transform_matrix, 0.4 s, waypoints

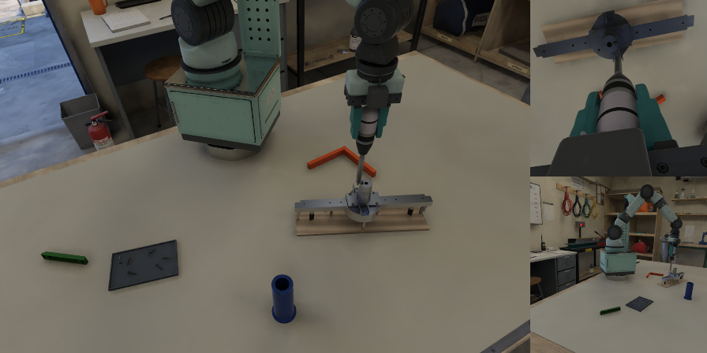R 184 398 237, 0 0 -100, 32 -95 0, 36. Camera 799 422 670, -68 -28 -68, -32 94 -7
matrix: 0.947 0.321 0.003 0.184 0.321 -0.947 -0.001 0.398 0.002 0.002 -1.000 0.237; gripper: 0.036

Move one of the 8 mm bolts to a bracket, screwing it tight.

matrix: 0.947 0.320 0.003 0.182 0.320 -0.947 -0.001 0.398 0.002 0.002 -1.000 0.235; gripper: 0.000
